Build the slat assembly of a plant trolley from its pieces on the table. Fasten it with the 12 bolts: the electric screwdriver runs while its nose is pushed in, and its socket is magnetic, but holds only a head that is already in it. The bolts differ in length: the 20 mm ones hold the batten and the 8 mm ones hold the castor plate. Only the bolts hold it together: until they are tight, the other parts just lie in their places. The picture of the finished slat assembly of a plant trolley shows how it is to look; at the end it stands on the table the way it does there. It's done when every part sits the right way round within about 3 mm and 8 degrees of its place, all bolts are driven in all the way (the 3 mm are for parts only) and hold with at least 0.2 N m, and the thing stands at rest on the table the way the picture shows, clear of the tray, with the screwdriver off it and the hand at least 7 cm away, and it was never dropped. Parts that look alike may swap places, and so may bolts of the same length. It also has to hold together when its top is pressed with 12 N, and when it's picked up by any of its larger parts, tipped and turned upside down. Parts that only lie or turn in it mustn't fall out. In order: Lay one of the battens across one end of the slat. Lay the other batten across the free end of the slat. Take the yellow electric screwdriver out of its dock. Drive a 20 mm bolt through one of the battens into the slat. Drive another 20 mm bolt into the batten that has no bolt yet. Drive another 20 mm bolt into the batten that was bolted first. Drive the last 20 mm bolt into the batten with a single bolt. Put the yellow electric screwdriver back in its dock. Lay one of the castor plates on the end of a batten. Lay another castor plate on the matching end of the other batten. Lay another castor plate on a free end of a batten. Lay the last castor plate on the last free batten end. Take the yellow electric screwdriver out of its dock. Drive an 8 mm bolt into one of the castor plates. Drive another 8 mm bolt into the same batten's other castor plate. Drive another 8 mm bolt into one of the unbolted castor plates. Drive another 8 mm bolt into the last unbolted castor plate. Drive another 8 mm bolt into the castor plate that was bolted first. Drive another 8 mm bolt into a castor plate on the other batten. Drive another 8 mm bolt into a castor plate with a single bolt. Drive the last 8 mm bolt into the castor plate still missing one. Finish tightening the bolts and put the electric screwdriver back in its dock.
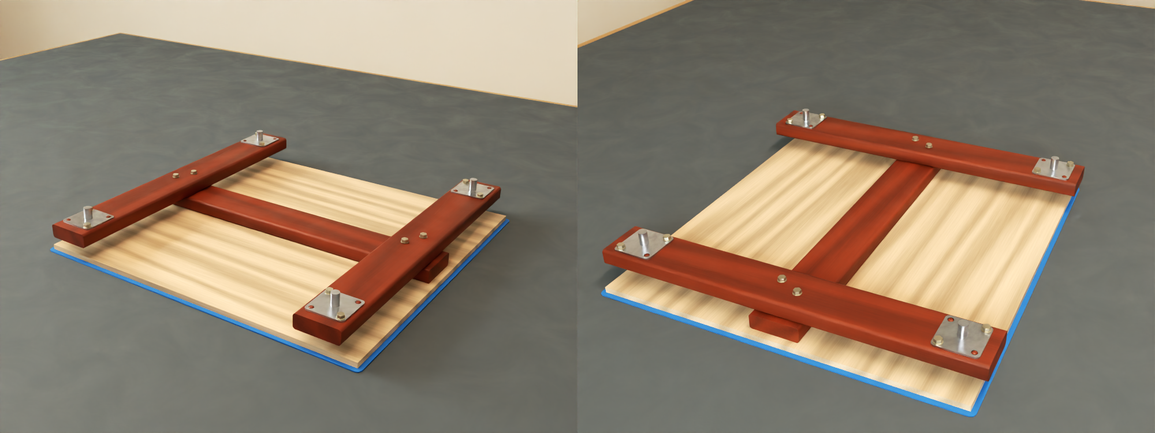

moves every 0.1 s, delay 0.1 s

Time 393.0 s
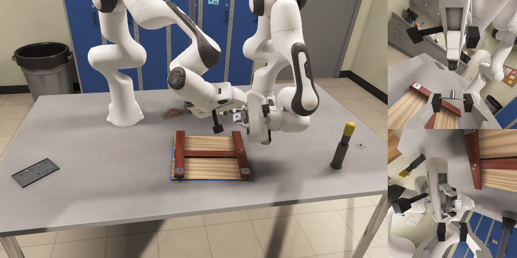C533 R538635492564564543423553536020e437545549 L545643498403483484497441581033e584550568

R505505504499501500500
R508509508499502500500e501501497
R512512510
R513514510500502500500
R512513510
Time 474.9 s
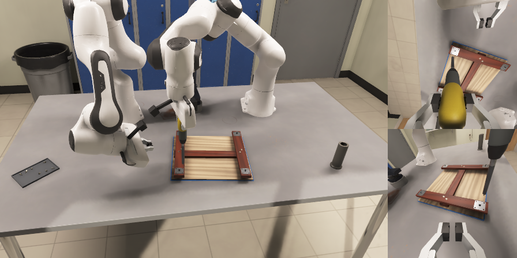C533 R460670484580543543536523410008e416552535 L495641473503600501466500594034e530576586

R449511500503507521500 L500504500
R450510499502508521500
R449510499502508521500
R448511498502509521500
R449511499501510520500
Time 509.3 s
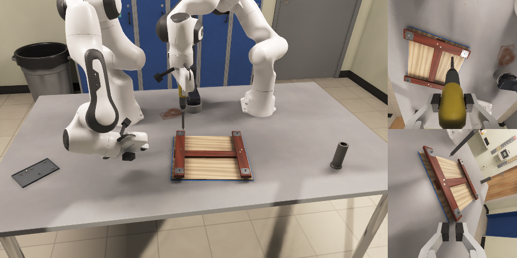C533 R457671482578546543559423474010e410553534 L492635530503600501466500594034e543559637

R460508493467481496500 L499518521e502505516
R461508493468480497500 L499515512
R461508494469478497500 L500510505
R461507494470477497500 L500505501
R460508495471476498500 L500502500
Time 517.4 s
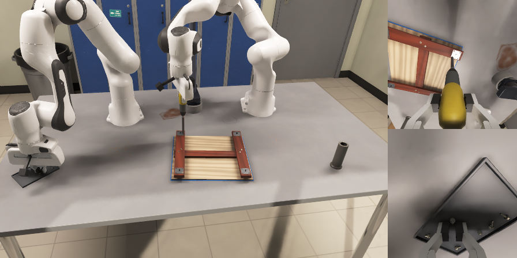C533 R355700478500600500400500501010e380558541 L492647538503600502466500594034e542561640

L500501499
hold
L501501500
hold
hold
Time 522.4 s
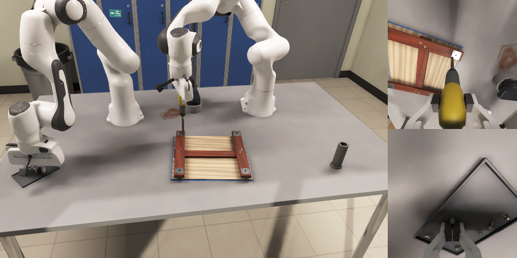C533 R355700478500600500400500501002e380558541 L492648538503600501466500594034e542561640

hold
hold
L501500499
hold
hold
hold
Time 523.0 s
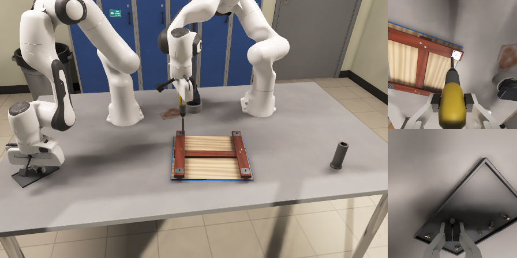C533 R355700478500600500400500501002e380558541 L492648538503600501466500594034e542561640

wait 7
R500499500
R500495500 L500501500
R501490500500501500500 L500502500
R504484500501505499500 L501504500
R510481500502512497500 L501505501
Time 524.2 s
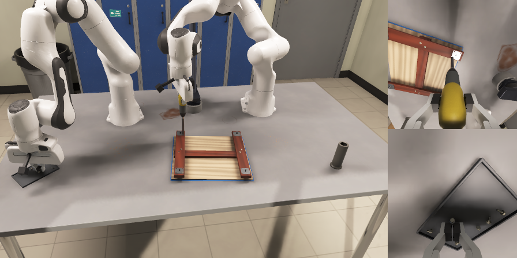C533 R356696478500600500400500504002e381556543 L492649538503600502466500594034e542561640

R519482499505522494500
R528485498508530492500 L501504501
R535488497511537491500 L501504500
R538489497513540491500
R540490497515541491500
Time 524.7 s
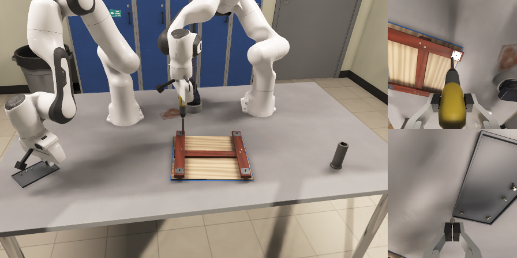C533 R368689478515599509415508553002e387552546 L492649538503600502466500594034e542561640

R540489497517540493500 L500504501
R539488497519540494500
R539488497521539495500 L501504501
R538488497522538495500
R538488496524537496500 L501504500500500500500
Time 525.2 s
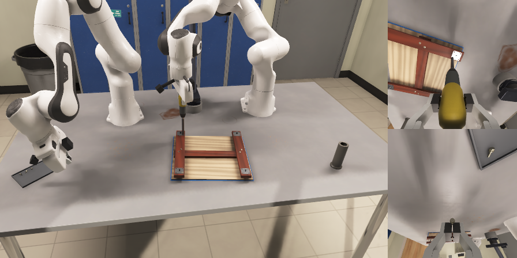C533 R392683476539589523481484597002e394550543 L492650538503600501466500594034e542561640

R538489497526537497500
R539489497528535498500
R539489497530533499500 L501504500
R538488497531532500500
R538489497532531502500
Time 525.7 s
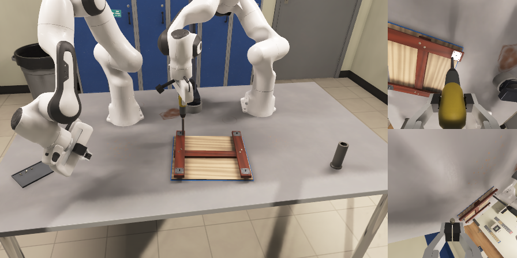C533 R412676475559573534538438568002e397552539 L492650538503600501466500594034e542561640

R538489497533529502500
R539490498535527502500 L501504501
R538489498537526503500
R538489497538524504500 L500504500
R537489496538522505500 L500504500
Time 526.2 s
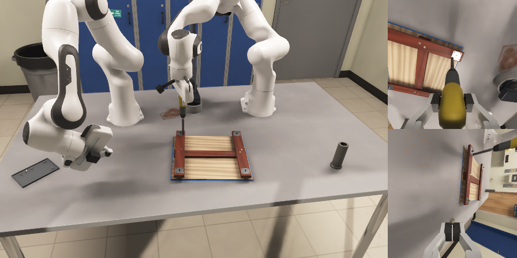C533 R430671474573555541560420500002e400554535 L492650538503600501466500594034e542561640

R537489496539520505500
R537488496540518505500e501511487
R537489496541516506500
R536489496541513506500
R535490496539511506500
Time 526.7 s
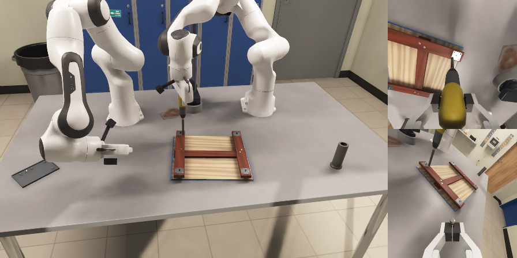C533 R450664472583531546556456430002e402559528 L492650538503600501466500594034e542561640

R530491497535509505500
R522494498525506504500
R513497499515503502500
R506498499507501501500
hold
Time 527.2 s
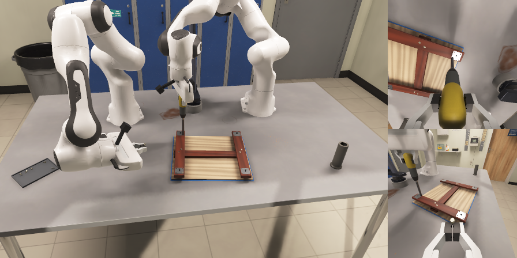C533 R463661471586515548549500413002e405563523 L492650538503600501466500594034e542561640

R500500500
hold
hold
hold
L500500500e498503502
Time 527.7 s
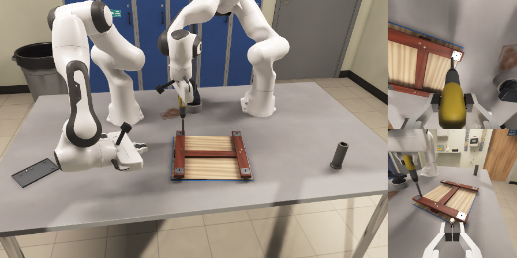C533 R463661471586515548549500413002e405563523 L492650538503600501466500594034e542561640

L500496500
L500497500
hold
hold
hold
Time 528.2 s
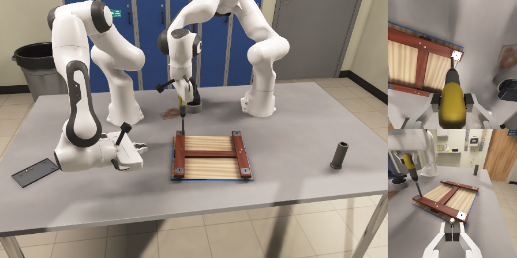C533 R463661471586515548549500413002e405563523 L492649538503600501466500594034e542562640

hold
hold
hold
hold
hold
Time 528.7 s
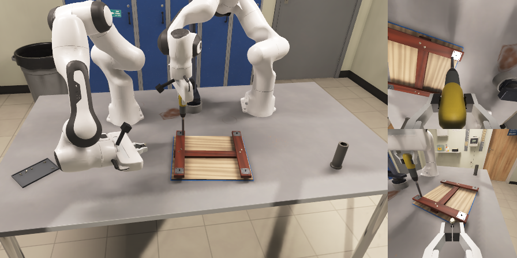C533 R463661471586515548549500413002e405563523 L492649538503600501466500594034e542562640

hold
hold
hold
hold
hold
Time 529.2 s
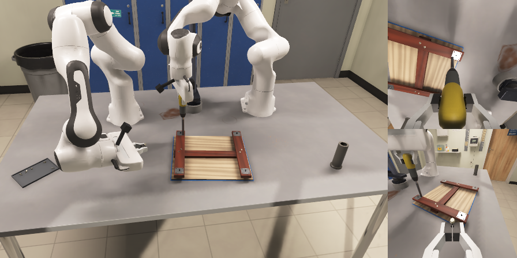C533 R463661471586515548549500413002e405563523 L492649538503600501466500594034e542562640

hold
hold
hold
hold
hold
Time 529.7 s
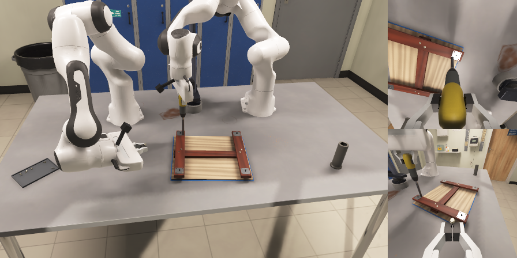C533 R463661471586515548549500413002e405563523 L492649538503600501466500594034e542562640

hold
hold
hold
hold
hold
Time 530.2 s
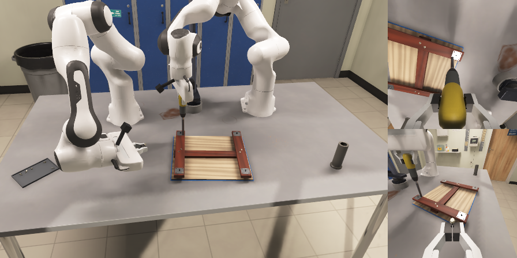C533 R463661471586515548549500413002e405563523 L492649538503600501466500594034e542562640

hold
hold
hold
hold
hold
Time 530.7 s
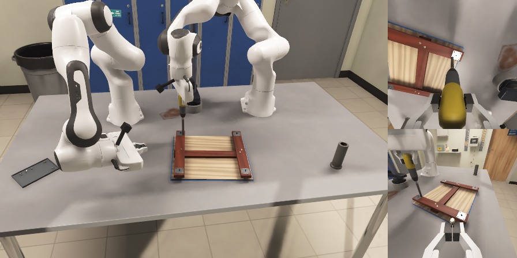C533 R463661471586515548549500413002e405563523 L492649538503600501466500594034e542562640

hold
hold
hold
hold
hold
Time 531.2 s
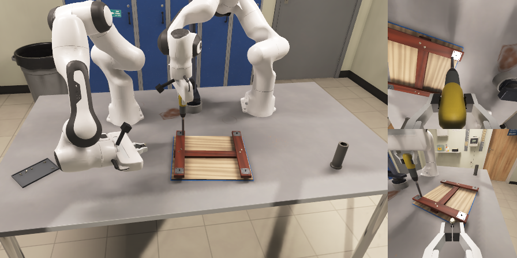C533 R463661471586515548549500413002e405563523 L492649538503600501466500594034e542562640

hold
hold
hold
hold
hold
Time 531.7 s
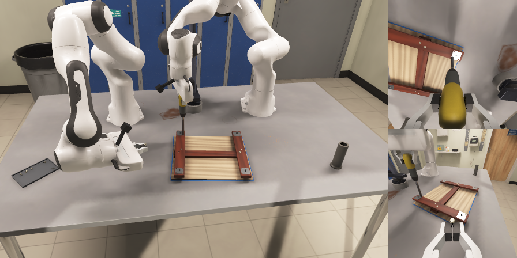C533 R463661471586515548549500413002e405563523 L492649538503600501466500594034e542562640

hold
hold
hold
hold
hold
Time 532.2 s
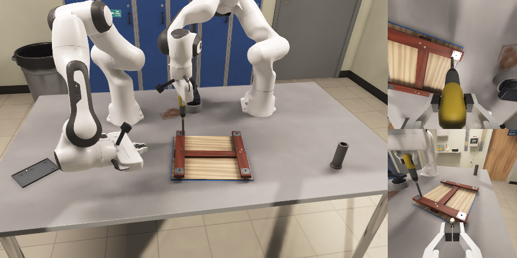C533 R463661471586515548549500413002e405563523 L492649538503600501466500594034e542562640

hold
hold
hold
hold
hold
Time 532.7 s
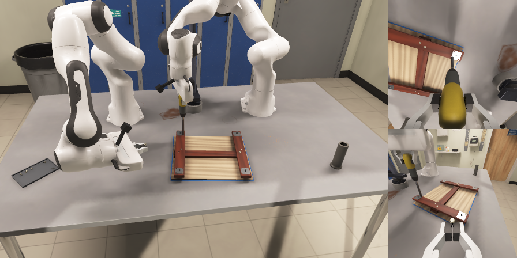C533 R463661471586515548549500413002e405563523 L492649538503600501466500594034e542562640

hold
hold
R506501503
R513502507
R526504515 L500497500
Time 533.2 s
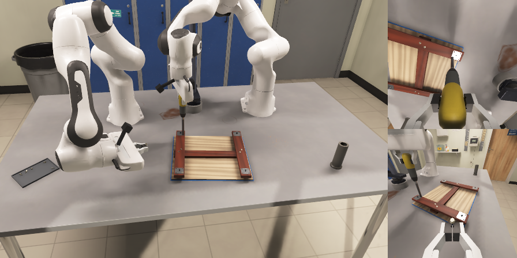C533 R465661472586515548549500413002e406563523 L492649538503600501466500594034e542562640

R535506521 L500495500
R544507525 L500493500
R546508526 L500493500
R546507525 L500492499
R542507523500501500500 L500490496
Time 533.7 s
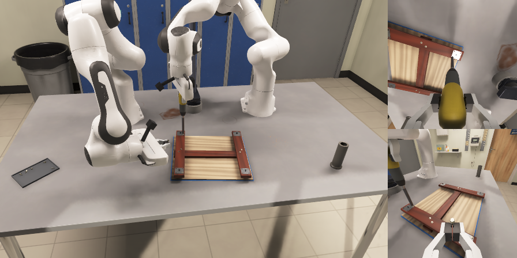C533 R487665485586515548549500413002e414561524 L492646538503600501466500594034e543561640

R532505518 L501484487
R521504512 L503478476
R510501505 L504473466e494496477
L504472460
R500500500 L504472456
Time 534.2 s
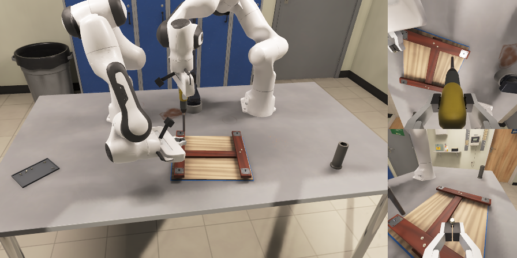C533 R497667490587515547548500412002e417560524 L494635524503600501466500594034e541559631

L505473455e492499465
L505473455
L504472455
L504473457500500500500
L504475461e496505466
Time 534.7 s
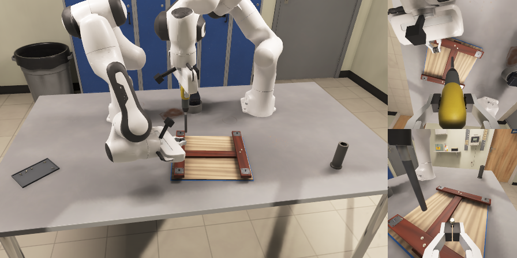C533 R497667491587515547548500412002e417560524 L496621501504600502466499594034e538559612

L503482470
L502488480
L501494490
hold
hold
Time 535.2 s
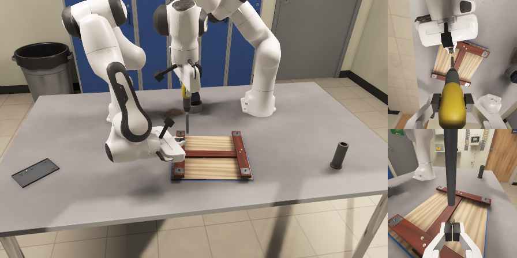C533 R497667490587515548548500412002e417560524 L498615491504600502466499594034e538560603

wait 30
L499500499
L497502498
L495504497
L494505496
L495506497
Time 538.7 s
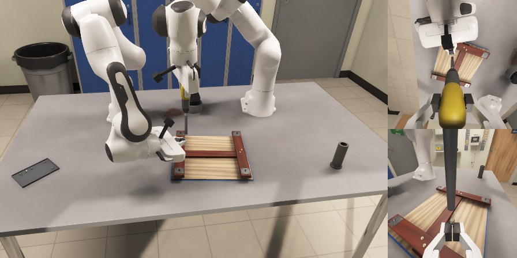C533 R497667490587515548548500412002e417560524 L496617490504600502466499594034e537562602

L498506498
L500505499
L500503500
L500503501
L500505501
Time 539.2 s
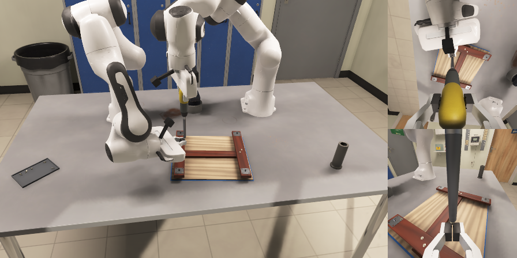C533 R497667491587515548548500412002e417560524 L495620490504600502466500594034e536562602

L500507501
R500498500 L500508500
L500508500
hold
hold
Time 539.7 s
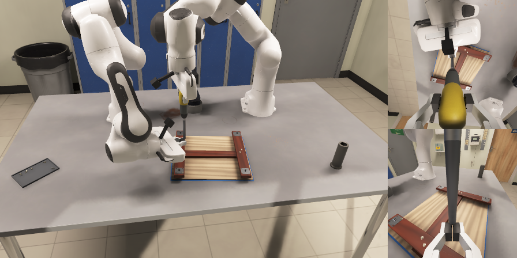C533 R497667491587515547548500412002e417560524 L495621489503600502466499594034e536563601

L500504501
L500502501
L500499501
L500498500
L500499500
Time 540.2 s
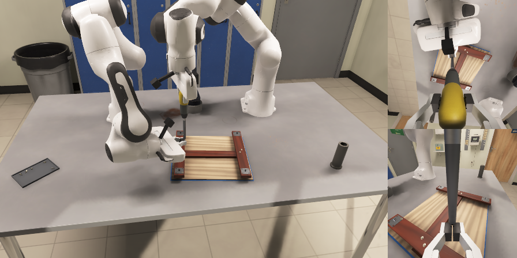C533 R497667491587515547548500412002e417560524 L495621490504600502466500594034e536562602

hold
hold
hold
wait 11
L500499500
R500500500500500500514 L500498500
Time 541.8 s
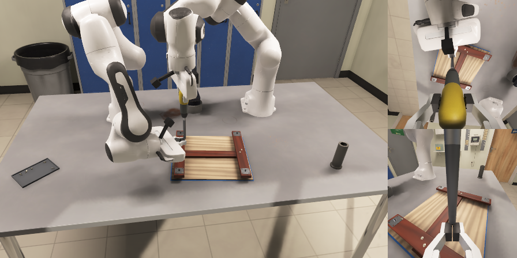C533 R497667491587515548548500412001e417560524 L495621490503600502466500594034e536562601

R500500500500500500508 Le497503502
hold
hold
hold
L500499500
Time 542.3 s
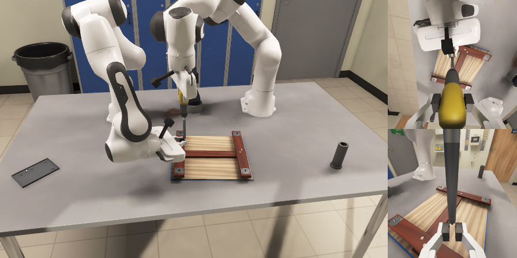C533 R497667491587515548548500412008e417560524 L495620490503600502466499594034e535563602

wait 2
R499500499 L500498500
R495499497 L500495500
R489499494 L503491499
R482498490499500500500 L510490497
R474498488496499500500 L520494495
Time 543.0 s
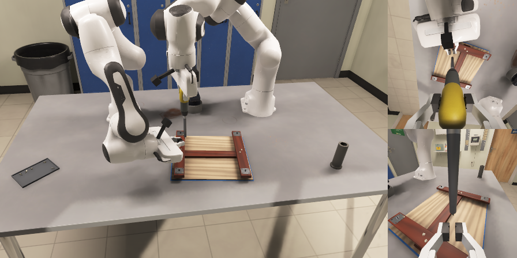C533 R493666488587515548548500412008e416560524 L497618489504600502466500594034e536562602

R466499489491498501500 L531503492
R459503491486497501500 L540510490
R453506494480496501500 L545514489e505496500
R449508495475494502500 L546516489
R447509496474492503500 L545517489
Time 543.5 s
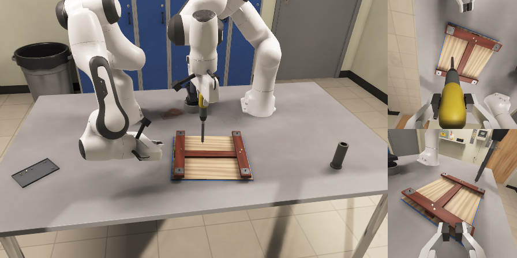C533 R470668484583531546554474419008e411556529 L517623485503600502466499594034e540559601

R447510496474491503500 L546516488e504497494
R446510496474490503500 L546516489
R446509496475489504500 L545516490
R447509496476488504500 L546515489e504499489
R447509496476487505500 L544516489
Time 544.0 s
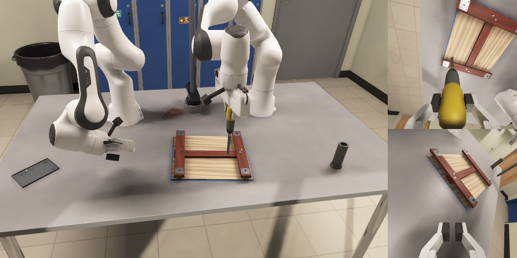C533 R445673481575553541566448446008e407552535 L539631480503600502466499594034e542557598

R446509496477486505500 L543517490
R446509496478485505500 L537517491e503502487
R446510496478484506500 L527517493
R446510496479483506500 L515515496
R446509495480482507500 L507511498499500500500
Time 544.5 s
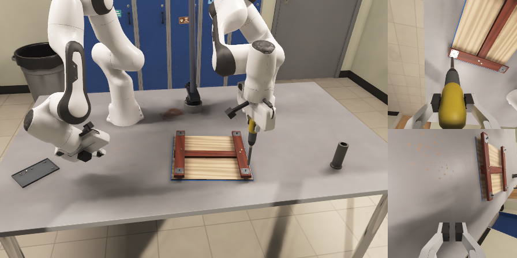C533 R413678479558576531580441496008e403549540 L558641475503600502466499594034e544559589

R446509495481481507500 L502507499
R446508495481481508500 L500503500
R446509495482480508500
R447509495484479509500
R446509494485479509500
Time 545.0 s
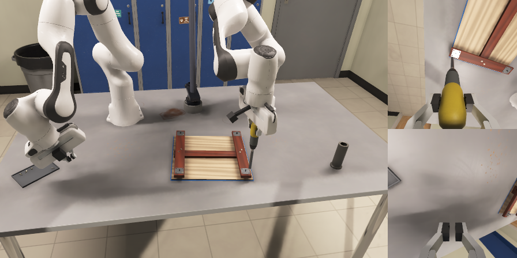C533 R385682476537591520579458544008e398550542 L559643475503600501466500594034e544559589

R446509495485479510500
R446509496486478510500e485505500
R447509496488478511500
R447509495489478511500
R448509494490479512500
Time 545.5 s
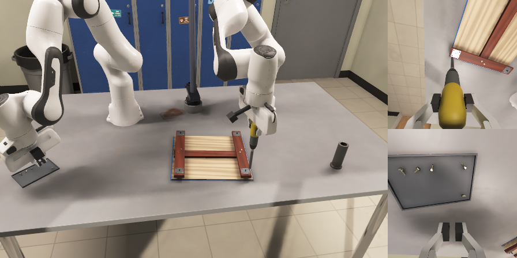C533 R356686473514599508559485580008e391553541 L559643475503600501466500594034e544559589

R453511495491481511500
R466513497493485508500
R478514498496491506500
R490512498498496503500
R498509499
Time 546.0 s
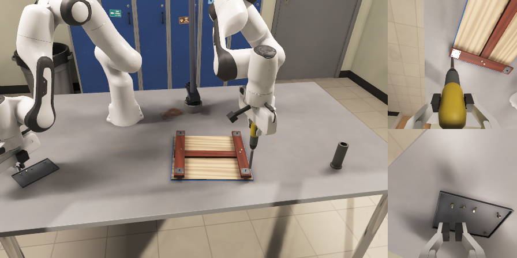C533 R340692472501600500540500592008e385557538 L559643475503600501466500594034e544559589

R500504499
hold
hold
hold
hold
hold
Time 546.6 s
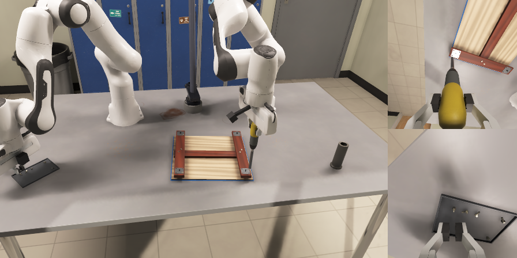C533 R340694472500600499540500592008e384559537 L559643475503600501466500594034e544559589

hold
hold
hold
hold
hold
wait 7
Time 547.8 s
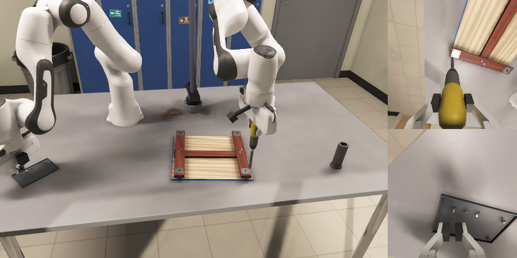C533 R340694472500600499540500592008e384559537 L559643475503600501466500594034e544559589

hold
hold
hold
hold
hold
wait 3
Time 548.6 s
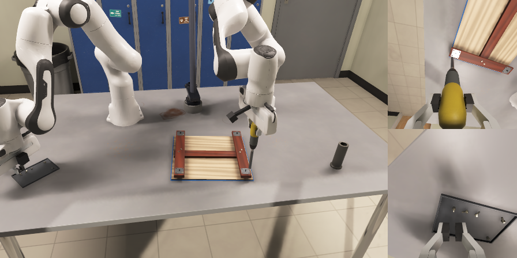C533 R340694472500600499540500592008e384559537 L559643475503600501466500594034e544559589

hold
hold
hold
hold
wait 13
R500502500500501500500 L500501500
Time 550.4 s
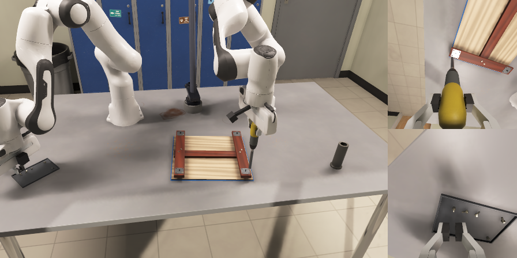C533 R340694472500600499540500592008e384559537 L559643475503600501466500594034e544559589

R500505500500504500500 L500503499
R500508500500506500500 L500505499
R500509500500506500500 L500505499
R499508500500504500500 L500505500
R499507500 L500504500
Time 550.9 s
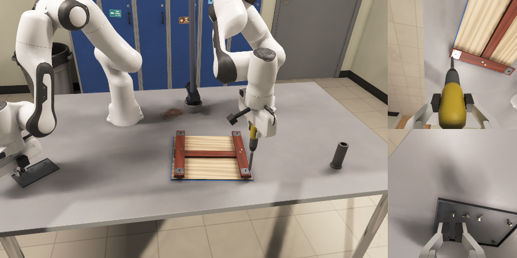C533 R340697471501600499547500588008e383561535 L559646475503600501466500594034e543560588

R500506500 L500502500
R501505500 L500501499
R500503500
R500502500 L501500500
R500501500 L501500501
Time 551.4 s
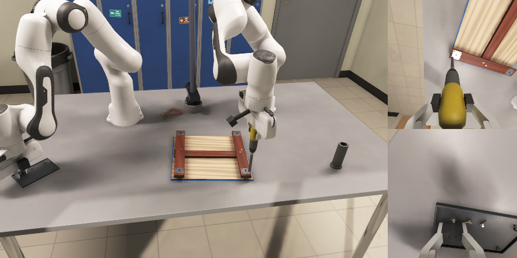C533 R340699471500600499547500588008e382562534 L559647474503600501466500594034e543560588

R500501500 L500500502
R500501500
R500501500 L498500500
R500501500500500500492 L499500499e497503499
L500500498
